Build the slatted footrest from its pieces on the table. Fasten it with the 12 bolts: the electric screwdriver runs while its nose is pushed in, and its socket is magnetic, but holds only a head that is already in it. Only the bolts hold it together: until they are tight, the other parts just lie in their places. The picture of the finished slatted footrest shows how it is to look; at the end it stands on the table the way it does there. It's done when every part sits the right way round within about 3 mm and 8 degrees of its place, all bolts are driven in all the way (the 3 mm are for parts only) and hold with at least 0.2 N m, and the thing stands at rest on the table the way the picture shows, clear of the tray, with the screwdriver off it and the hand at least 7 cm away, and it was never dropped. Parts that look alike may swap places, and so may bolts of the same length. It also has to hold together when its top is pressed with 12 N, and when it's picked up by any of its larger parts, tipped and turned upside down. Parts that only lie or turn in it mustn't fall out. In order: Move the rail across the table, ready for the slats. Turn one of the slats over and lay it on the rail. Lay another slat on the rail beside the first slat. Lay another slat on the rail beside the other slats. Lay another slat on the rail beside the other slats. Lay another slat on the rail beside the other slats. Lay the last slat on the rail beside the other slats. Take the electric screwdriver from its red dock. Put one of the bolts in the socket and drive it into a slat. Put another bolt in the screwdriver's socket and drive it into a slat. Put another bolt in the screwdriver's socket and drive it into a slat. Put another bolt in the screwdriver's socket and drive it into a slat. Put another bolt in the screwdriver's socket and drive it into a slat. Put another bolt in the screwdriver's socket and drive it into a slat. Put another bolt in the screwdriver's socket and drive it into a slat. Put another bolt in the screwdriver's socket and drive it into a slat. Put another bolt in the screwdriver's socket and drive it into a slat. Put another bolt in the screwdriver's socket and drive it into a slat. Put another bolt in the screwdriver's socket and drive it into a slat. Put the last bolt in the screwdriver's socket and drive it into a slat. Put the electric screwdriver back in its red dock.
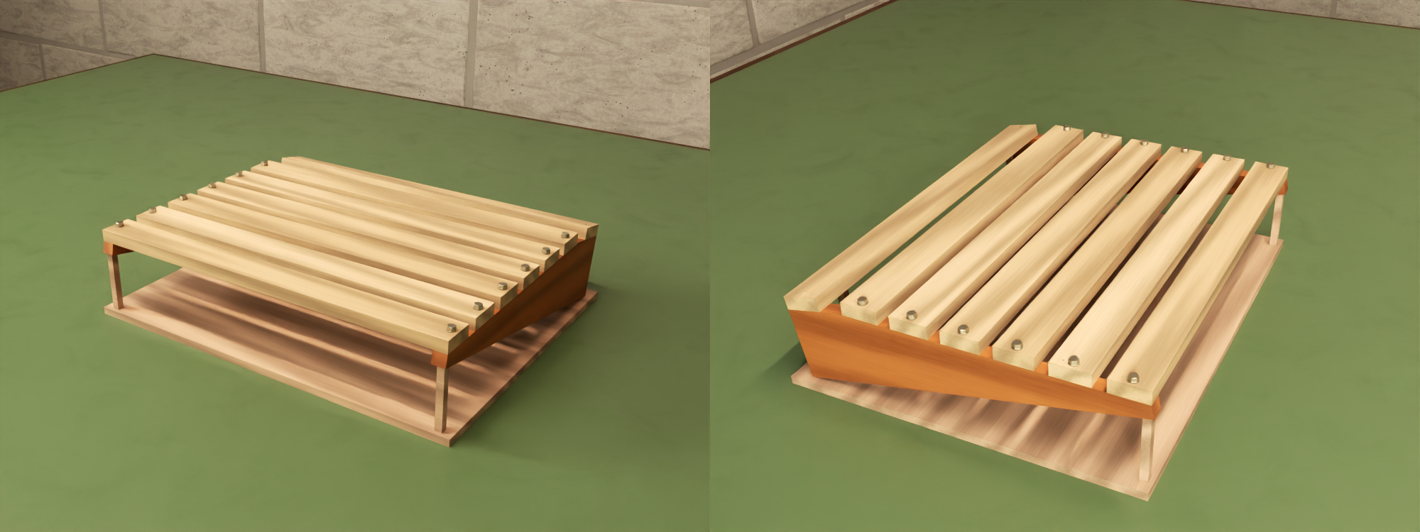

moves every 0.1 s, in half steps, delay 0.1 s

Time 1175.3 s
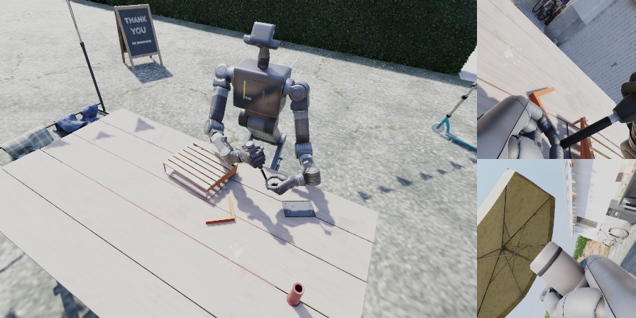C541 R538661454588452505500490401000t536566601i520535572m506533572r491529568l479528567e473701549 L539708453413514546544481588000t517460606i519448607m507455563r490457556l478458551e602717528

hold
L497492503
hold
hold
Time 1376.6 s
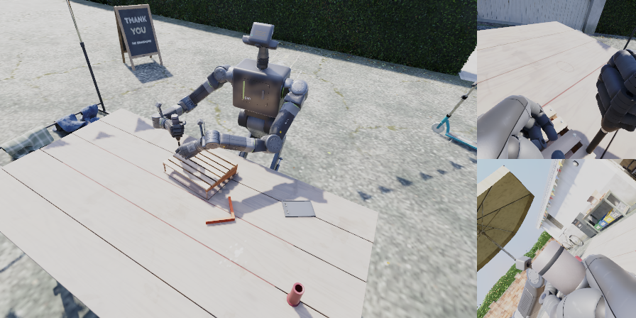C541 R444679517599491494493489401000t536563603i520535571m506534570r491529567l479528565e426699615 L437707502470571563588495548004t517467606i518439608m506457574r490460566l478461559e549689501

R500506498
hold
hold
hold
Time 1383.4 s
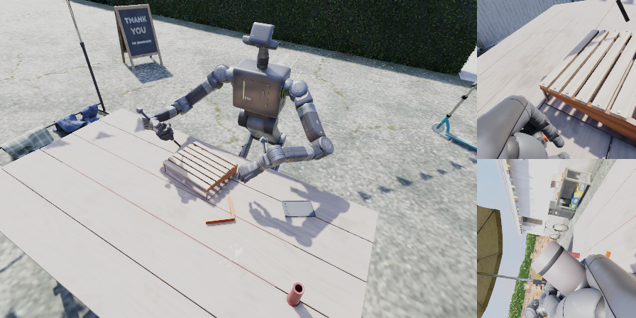C541 R431669500591463484495530405000t536563603i519536571m505534571r491530567l479528565e421694601 L516712461488594531596503528000t515464624i516442626m506457574r490460566l478461559e611684492

R579472466488500497500e518520476 L599522449481510495500
R592480461488498497500i502510485m500509488 L599522449481510495500
R599484459486498497500r498513485 L599520451481510495500
R602486455486500497500 L600520453481510495500
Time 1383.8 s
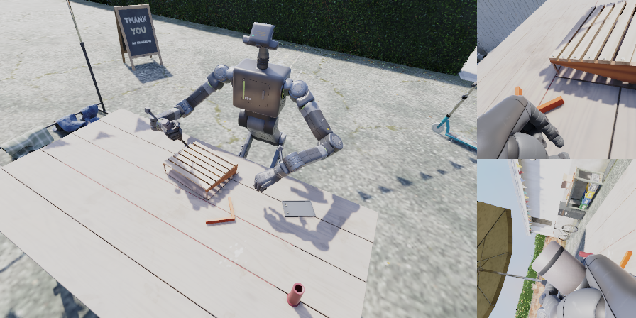C541 R445664493591460488497523403000t536563603i520536571m505534571r491530567l479528565e425698596 L536717450493598518598503520000t515464624i516442626m507457575r490460566l478461559e623681495

R606488454486500497500 L602522454481510495500
R606486454484498496500 L595522458481510495500
R604486454484498496500e551524443 L581518465483508496500
R604488454486500497500 L558512475486506497500
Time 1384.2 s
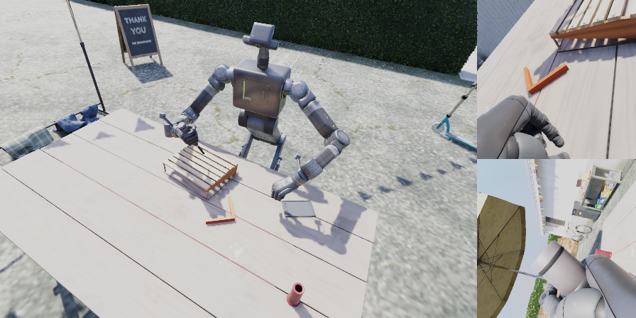C541 R465661484589456493498513401000t536563603i520536571m505534571r491530567l479528565e435704586 L556722440496600506599503513000t515464624i516442626m507457575r490460566l478461559e631678499

R604488456486500497500 L539506483490504498500
R605490458486500497500l500511482 L521502491
R603492458486500497500e564506442 L509498498
R592492461488500499500
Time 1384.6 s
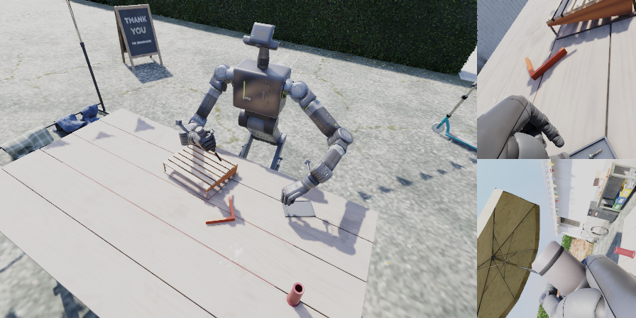C541 R489659473588452499500501400000t536563603i520536571m505534571r491530567l479529565e451709571 L566724435498600499599502510000t515464624i516442626m507457575r490460566l478461559e634677501

R581492465488498499500
R562494474492500498500
R543494484494500499500r499513485e531498475
R522494493
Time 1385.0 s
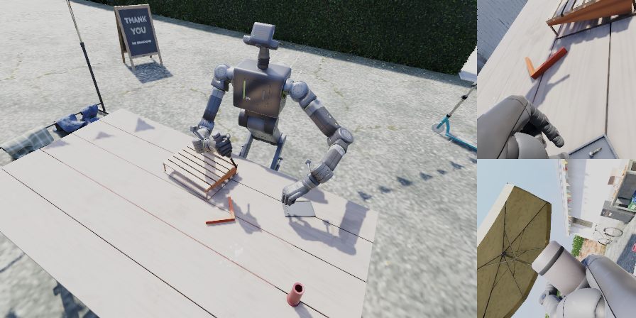C541 R504658467586450503500494400000t536563603i520536571m505534570r491530567l479529565e461709563 L566724435498600499599502510000t515464624i516442626m507457575r490460566l478461559e634677501

hold
Rm500509488
hold
hold
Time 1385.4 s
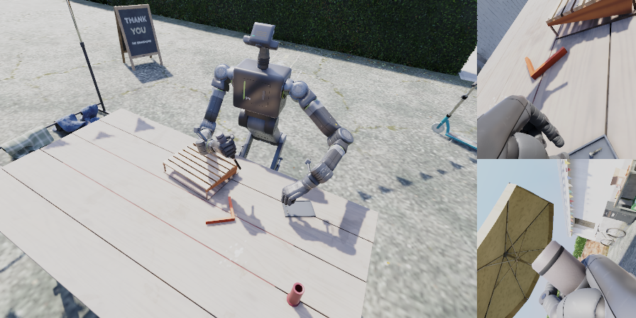C541 R506658466586450504500493400000t536563603i520536571m506534570r491530567l479529565e461709563 L565724436498600499599502510000t515464624i516442626m507457575r490460566l478461559e634677501

hold
Ri501510485
Rl499510482
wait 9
Ri502510485r498513486
hold
hold
hold
hold
Rl500511482
hold
hold
L499500504t500495500i501506500
L500504508
L500510516t500495500i501507499
L502520525t500499499i500503499
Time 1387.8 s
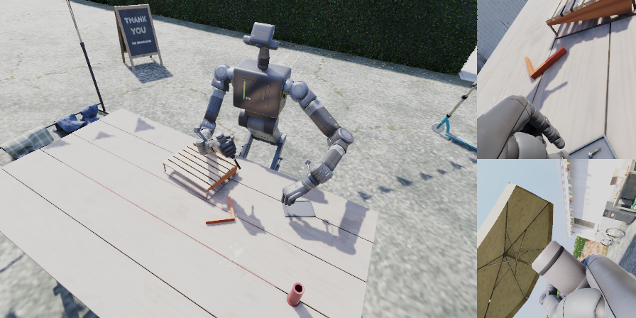C541 R506658466586450504500493400000t536563603i520536571m506534570r491530567l479529565e461709563 L566725436498600499599502510000t515461625i517447626m507457574r490460566l478461559e635677502

L502528532500502500500t501494498i501507498m500500499r500500499l501500499e517500515
Rr499513485 L503530530t501490496i502511496m500500497r500500497l501500497
L502526525t501488496i502513495
L502522517m500500497r500500497
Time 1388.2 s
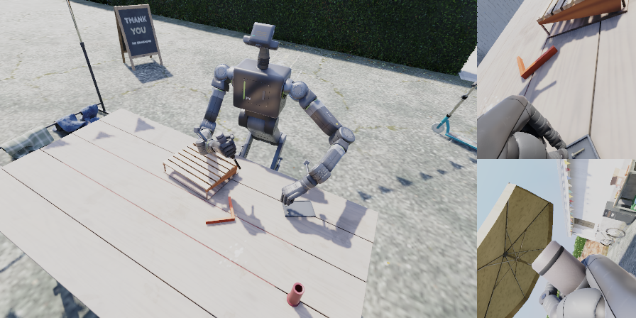C541 R506658466586450504500493400000t536563603i520536571m506534570r491530567l479529565e461709563 L566731441498600499600502509000t515460624i517449625m507456573r490460564l479460558e638678505

L501514511m500500497r500500497l500500498
L501508504i502511496m500500497l500500498
L500502502m500500497r500500497l500500498
Ri501510485 Lm500500497r500499497l500499498
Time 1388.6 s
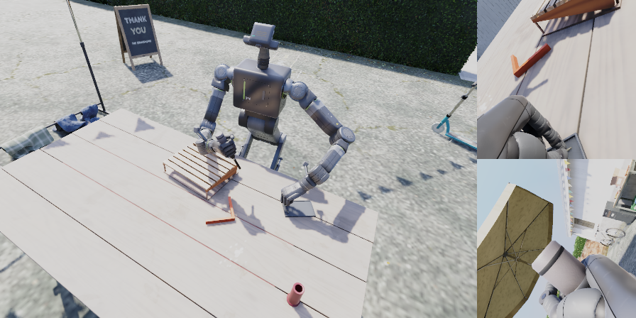C541 R506658466586450504500493400000t536563603i520536571m506534570r491530567l479529565e461709563 L566734443498600499600502509000t515459624i517450625m507456569r490460561l479460555e639678506

Lm500500497l500499498
Lm500500497r500499497l500499498
Rr498513485 Lm500500497l500499498
Lr500499498l500499498
